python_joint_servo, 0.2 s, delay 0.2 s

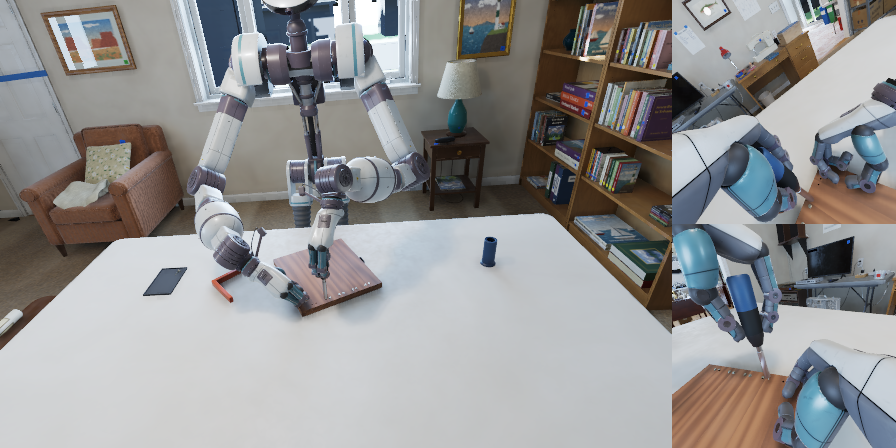R joints 39 25 -43 75 80 -50 -4, 672 5 27, -32 55 -77, 86 50 0, 0, tips 24 43 133, 27 73 135, 9 54 92. L joints 36 23 -35 103 19 -78 29, 690 80 140, -1 -1 -100, -98 18 1, 21, tips 22 -36 153, 34 -80 155, 10 -76 154. Torso joints 562. Base. Camera 1546 199 760, -87 -7 -49, -4 100 -9
right.servo_j([0.681, 0.428, -0.749, 1.313, 1.395, -0.877, -0.069])
right.gripper.move(0.000)
right.move_thumb(0.024, 0.043, 0.133)
right.move_index(0.027, 0.073, 0.135)
right.move_middle(0.009, 0.054, 0.092)
left.servo_j([0.632, 0.407, -0.619, 1.792, 0.332, -1.363, 0.508])
left.gripper.move(0.021)
left.move_thumb(0.022, -0.036, 0.153)
left.move_index(0.034, -0.080, 0.155)
left.move_middle(0.010, -0.076, 0.154)
torso.move(0.562)
base.move(0.000, 0.000, 0.000)

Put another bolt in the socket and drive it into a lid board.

left.servo_j([0.628, 0.407, -0.619, 1.792, 0.329, -1.358, 0.508])
left.gripper.move(0.006)
left.move_thumb(0.027, -0.069, 0.141)
left.move_index(0.030, -0.057, 0.147)
left.move_middle(0.009, -0.067, 0.151)
